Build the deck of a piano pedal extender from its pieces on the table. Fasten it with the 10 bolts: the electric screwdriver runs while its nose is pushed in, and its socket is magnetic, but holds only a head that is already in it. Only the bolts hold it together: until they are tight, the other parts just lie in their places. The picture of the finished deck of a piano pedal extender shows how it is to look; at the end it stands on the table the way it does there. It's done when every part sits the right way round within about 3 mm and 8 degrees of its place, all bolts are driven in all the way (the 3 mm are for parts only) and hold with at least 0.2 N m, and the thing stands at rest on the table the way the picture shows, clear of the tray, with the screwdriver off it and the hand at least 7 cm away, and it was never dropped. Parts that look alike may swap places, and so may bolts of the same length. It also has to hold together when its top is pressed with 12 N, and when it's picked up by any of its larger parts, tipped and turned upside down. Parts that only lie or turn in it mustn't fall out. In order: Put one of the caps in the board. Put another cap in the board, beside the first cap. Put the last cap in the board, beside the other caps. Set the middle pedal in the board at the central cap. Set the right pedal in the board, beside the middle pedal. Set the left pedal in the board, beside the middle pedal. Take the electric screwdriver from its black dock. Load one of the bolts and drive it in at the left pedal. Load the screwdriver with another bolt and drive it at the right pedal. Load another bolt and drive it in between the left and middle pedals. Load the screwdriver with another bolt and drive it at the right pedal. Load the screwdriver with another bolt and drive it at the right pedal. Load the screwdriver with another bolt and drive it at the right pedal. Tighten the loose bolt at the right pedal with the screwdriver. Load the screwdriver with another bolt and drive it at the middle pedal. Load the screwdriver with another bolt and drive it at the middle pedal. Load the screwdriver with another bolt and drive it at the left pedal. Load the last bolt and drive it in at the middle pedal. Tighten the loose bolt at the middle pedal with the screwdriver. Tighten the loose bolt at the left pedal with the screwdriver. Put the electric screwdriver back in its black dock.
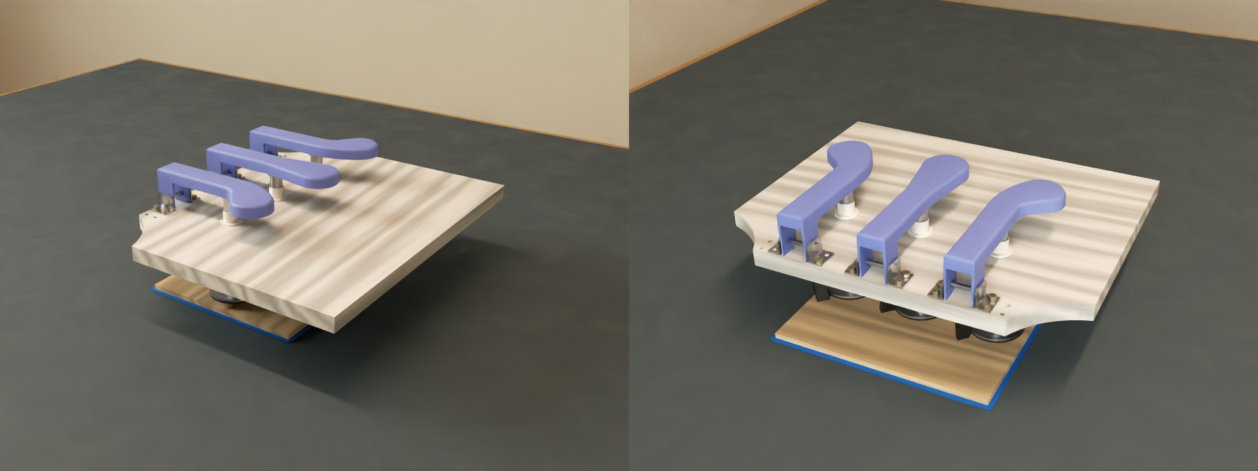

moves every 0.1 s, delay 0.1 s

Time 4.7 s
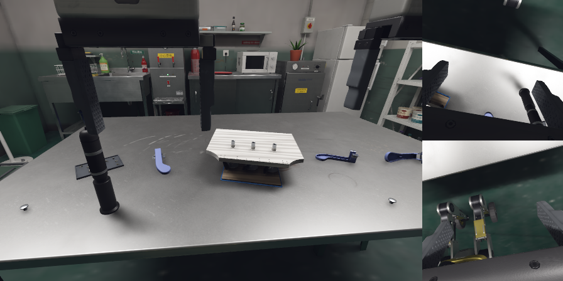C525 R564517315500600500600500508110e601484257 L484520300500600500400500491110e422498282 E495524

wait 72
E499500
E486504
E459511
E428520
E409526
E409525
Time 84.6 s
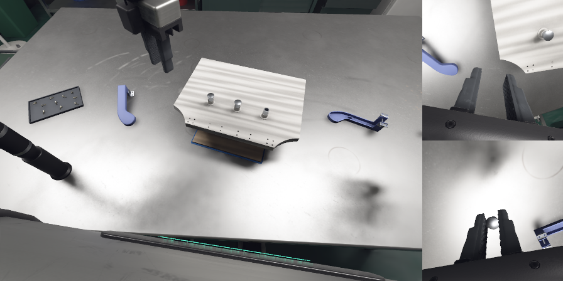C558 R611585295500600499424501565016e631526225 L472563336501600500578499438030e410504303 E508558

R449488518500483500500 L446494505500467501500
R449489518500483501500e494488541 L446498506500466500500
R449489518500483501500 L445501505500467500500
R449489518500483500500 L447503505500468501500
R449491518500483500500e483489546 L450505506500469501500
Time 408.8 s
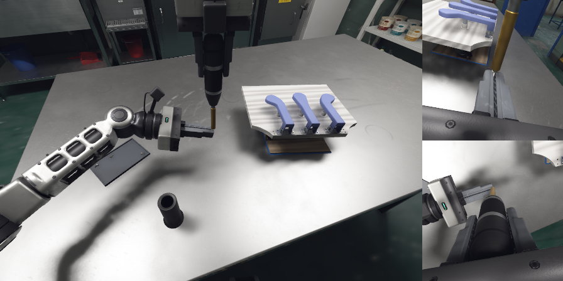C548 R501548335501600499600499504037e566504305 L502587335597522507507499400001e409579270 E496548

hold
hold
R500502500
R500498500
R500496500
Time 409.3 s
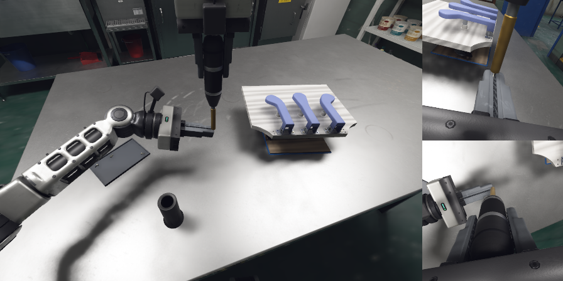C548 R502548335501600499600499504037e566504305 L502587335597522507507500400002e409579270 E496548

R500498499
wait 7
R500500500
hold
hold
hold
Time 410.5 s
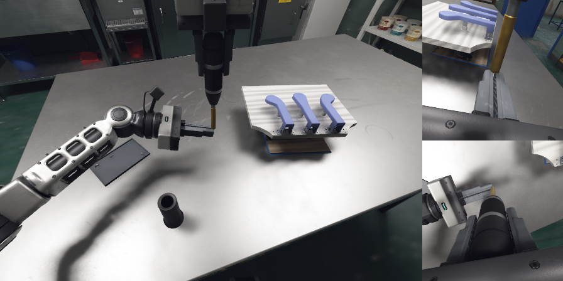C548 R502547335501600500600499504037e566504305 L502587335597521507507500400001e409579270 E496548

hold
L500499500500500499500
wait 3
L500500500500500500515
hold
L500500500
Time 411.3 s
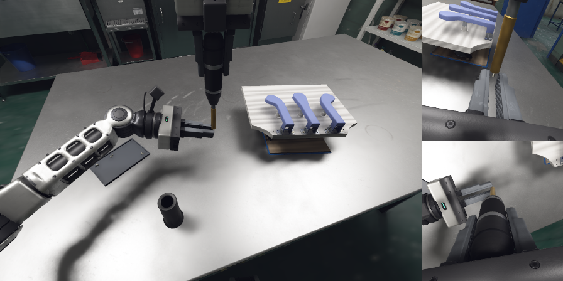C548 R502548335501600499600499504037e566504305 L502586335598521507507500400017e409579270 E496548

hold
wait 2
R500496500 L498500499
R500489500 L491499498
R502482499 L482500500503501502494
R509479500 L474504507508503508500
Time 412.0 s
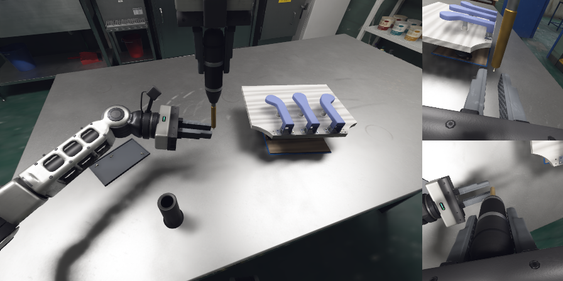C548 R502545335501600499600499504037e566504305 L499586334598521507507500400016e408579270 E496548

R518482502e513490494 L470509514514505514500
R528490504 L466514520519507520500
R536497505 L463517521522510523500
R545499506 L462517520522512525500
R550498507 L461516517521514525500
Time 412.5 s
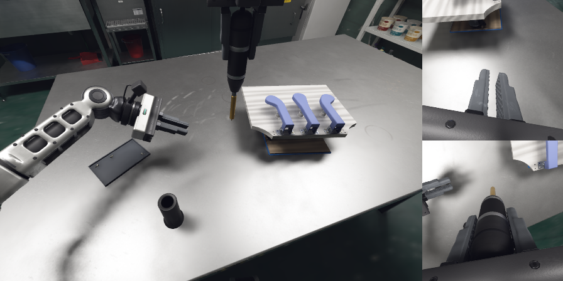C548 R515540337501600500600499504037e574501303 L482593343587549506489530405010e404571274 E496548

R551498506e536504487 L460515512520516525500
R550499507 L458515508519518525500
R550499507 L458515504517520525500
R550500507 L458514500515521524500
R550499506 L458513497513523524500
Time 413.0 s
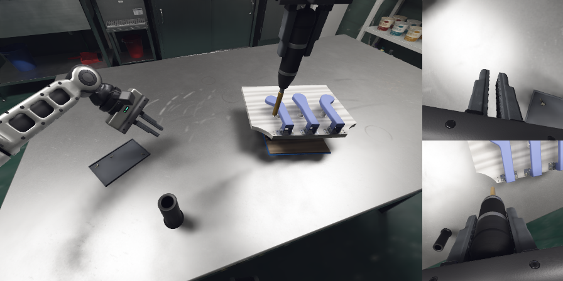C548 R542540341500600499600500504037e593505296 L460601348558581504444544430010e401561278 E496548

R549499505e524504483 L457513494511524524500
R549498505 L457512490509525524500e489485498
R546499505 L457512487507525524500
R538503504 L457510483504524523500
R527510504 L461508482502522520500
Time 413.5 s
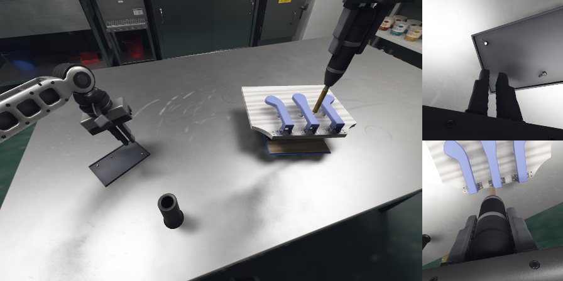C548 R568541344500600499600500504037e605508288 L437608343520598502406519472010e395554277 E496548

R515520502 L469506486501517515500
R506526500 L480504491501511510500
R502524500 L491502496500505505500
R501517500
R500508500
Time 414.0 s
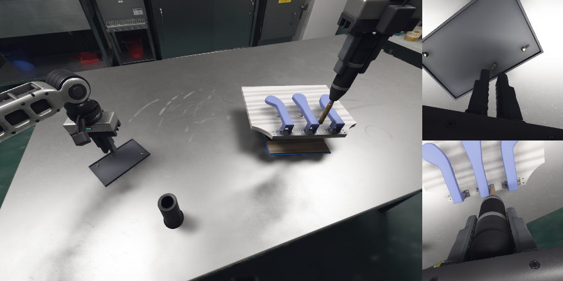C548 R574552345501600499600499504037e610514285 L425610338500600502400500494010e391552273 E496548

hold
hold
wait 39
L500500499
R500500500 L500502494500499500500
R500502501 L501504490500497500500
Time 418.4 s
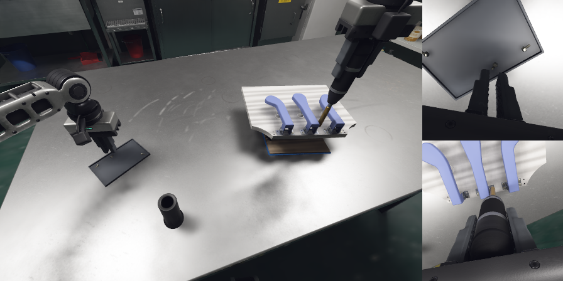C548 R574553345501600499600499504037e610515285 L426610337500600501400500494010e391552273 E496548

R500504501 L501506490500497500500
R500503500 L501508492500498500500
R499502499 L500509495
L500507499
L499504500
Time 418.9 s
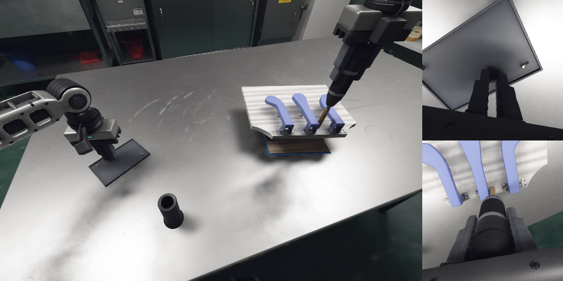C548 R574555345501600499600499504037e610516285 L426614333500600501400500490010e389553271 E496548

R500499500 L500502500500500500489
R500501500
R499502500
hold
hold
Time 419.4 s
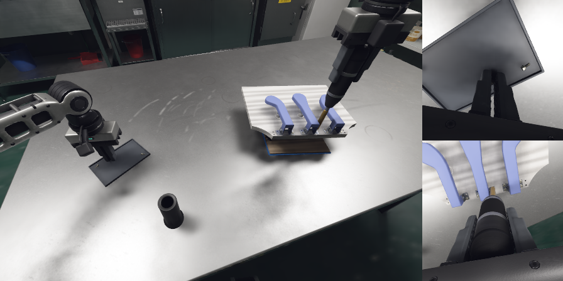C548 R574556345501600499600499504037e611516285 L426615333500600501401500490006e389553271 E496548

L502499498
L505498496
L506500494
L505502494
L503502496
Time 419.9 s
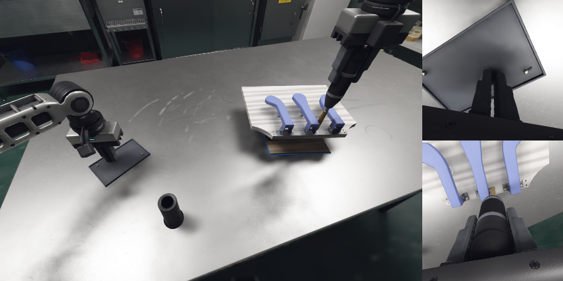C548 R574556345501600499600499504037e611516285 L428615332500600501401500490006e389554270 E496548

R500499500 L502500498500500500514
L501500500500500500506
L500500500
hold
hold
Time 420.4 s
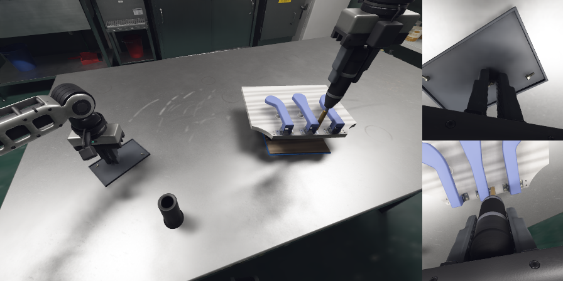C548 R574557345501600499600499504037e610516285 L429615331499600502401500490012e389554270 E496548

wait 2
L500496500
L500491500
L500490503500503500500
L500493505500507500500
L500497507500509500500
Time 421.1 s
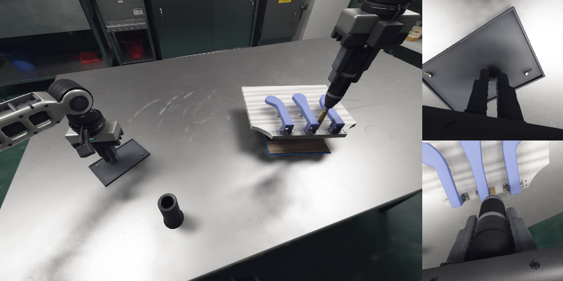C548 R574557345501600499600499504037e611516285 L429612331499600502400500492012e389553270 E496548

L500498507500510500500
L500499507500510500500
L500499506500509500500
L500499504
L500500501500502500500
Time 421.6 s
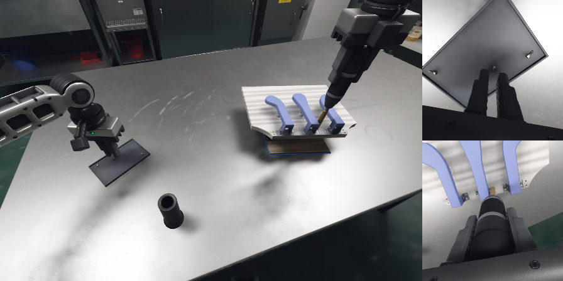C548 R574557345501600499600499504037e611516285 L429611335500600501400500509012e391552273 E496548

L500500500
hold
hold
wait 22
R500499500 L500501500500501500497
R500502500 L501503500500503500506
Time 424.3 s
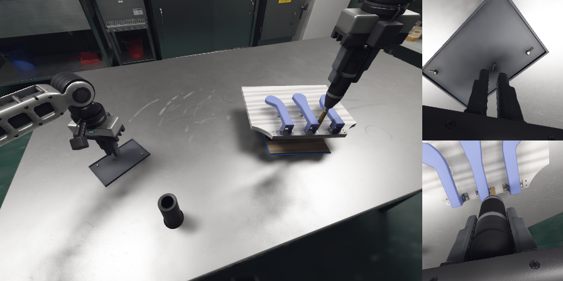C548 R574557345501600499600499504037e611516285 L429611335500600501401500511010e391552273 E496548

R500505500 L501506499500505500500
R500504500 L501507499500506500500
R500504501 L501507499500505500500
R500504501 L501505500
R500504500 L500504501e499498501
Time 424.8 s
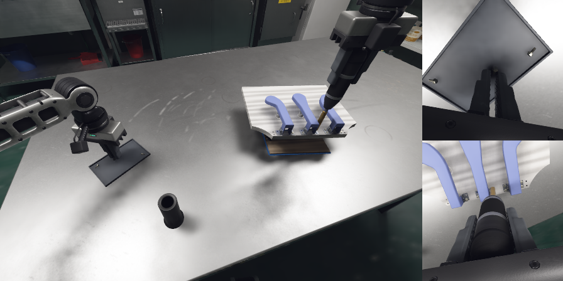C548 R574557345501600499600499504037e611517286 L429614335500600501402500519008e391553273 E496548

Re502499497 L500503501
L500502500
R501503500 L500501500
hold
R501504501
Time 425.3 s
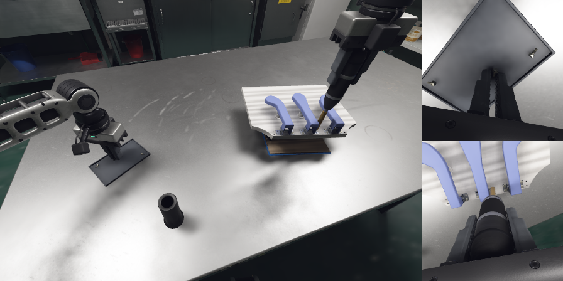C548 R574558345501600499600499504037e611516285 L429615335500600502402500519008e391553274 E496548

R500504501
R500504500
R500505500
hold
hold
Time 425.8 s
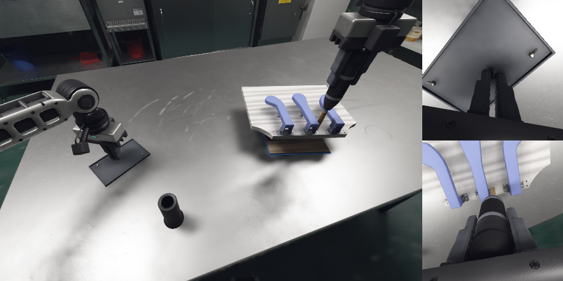C548 R574558345501600499600499504037e611516285 L429615335500600501402500519008e391553274 E496548

hold
R500504500
R500505500
hold
hold
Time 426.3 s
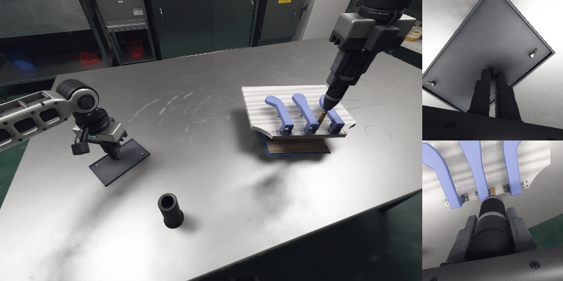C548 R574558345501600499600499504037e611516285 L429615335500600501402500519008e391553274 E496548

hold
hold
hold
hold
hold
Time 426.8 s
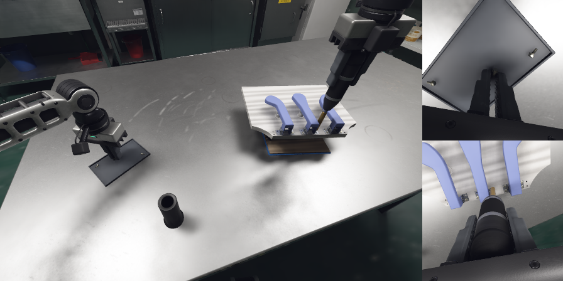C548 R574558345501600499600499504037e611516285 L429615335500600501402500519008e391553274 E496548

hold
hold
hold
hold
hold
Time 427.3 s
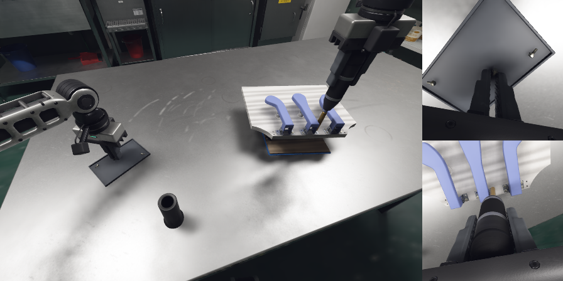C548 R574558345501600499600499504037e611516285 L429615335500600501402500519008e391553274 E496548

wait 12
L500501500500500500492
hold
hold
hold
hold
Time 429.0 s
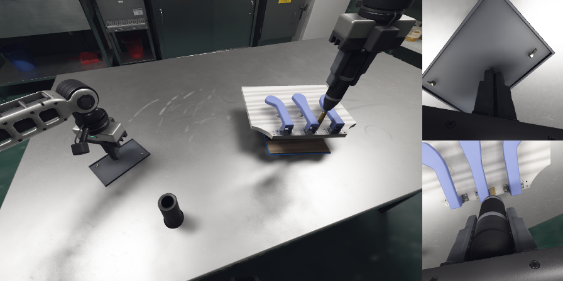C548 R574558345501600499600499504037e611516285 L429615335500600502402500519001e391553273 E496548

hold
hold
hold
hold
hold
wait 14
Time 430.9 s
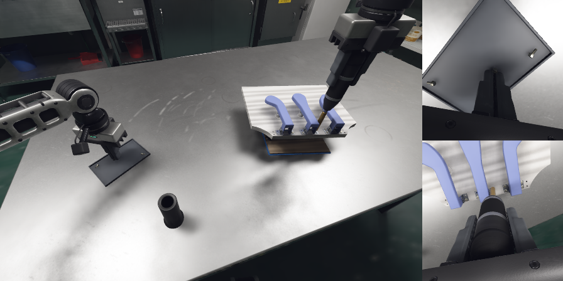C548 R574558345501600499600499504037e611516285 L429615335500600501402500519001e391553273 E496548

hold
hold
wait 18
R502502499501500501500 L501498501
R504500497503500503500 L502491501
R509499494505500507500 L506485501500496497500
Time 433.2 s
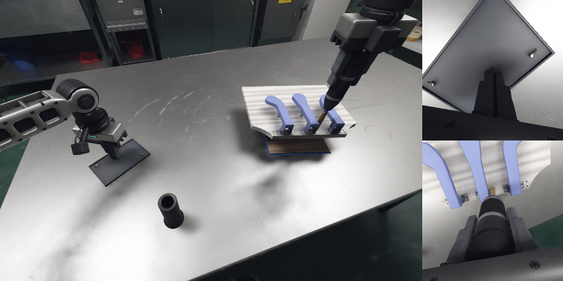C548 R574558345500600500600500504037e611516285 L429614335500600501402500519001e391552273 E496548

R515500490509500511500 L514486500499490493500
R518503487511500514500 L523490500498484488500
R519504487512500515500 L532491500498478483500
R517505488511500514500 L537491500497475480500
R514505490509500511500 L539490499494474479500
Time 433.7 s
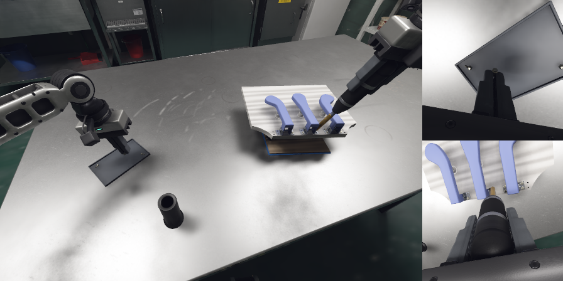C548 R582559339477596517597522506037e623522268 L441608335520598502402520492001e391553273 E496548

R509500493506500507500 L541488499492474478500
R505490497 L541488499490474478500
R500479500498500497500 L540488499488475478500
R495470503495500493500 L539488500487476478500
R490466506492500490500 L538488501485478478500e505511499
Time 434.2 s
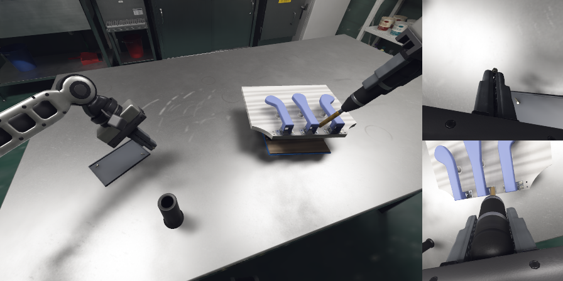C548 R585554336472594521596527507037e627525259 L462601335555583504432548444001e393559272 E496548

R484464508491500488500e479475539 L538488501483479478500
R477469508492500489500 L538487500481481478500
R468480505494500492500 L538487499480482478500
R460492501496500495500 L539487499479484478500
R452498499498500497500e480488521 L537486499478486478500
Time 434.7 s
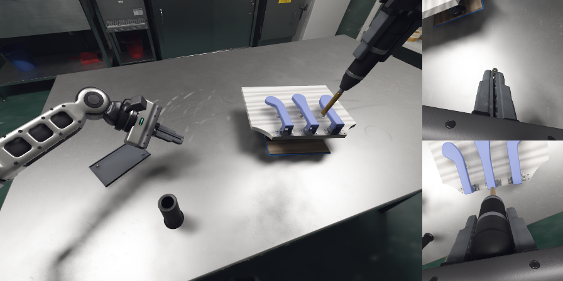C548 R573541339489599508599511505037e616515277 L483595335582556505478541411001e398566271 E496548

R448501498499500498500 L535487498477488478500
R448500498499500498500 L533487498477489479500
R448500498498500498500 L529488499480492482500
R449501498498500498500 L522492500486495487500
R448502498498500498500e466489521 L513495500491497492500
